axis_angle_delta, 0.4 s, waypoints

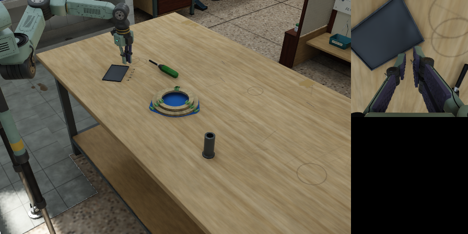R 737 45 65, 1 0 -100, 99 17 1, 12. Base. Camera -43 -1311 927, 49 61 -62, 78 -63 0

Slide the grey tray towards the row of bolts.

position: -5.1 2.8 -0.2; rotation: 0.00 0.01 -1.00 33.4
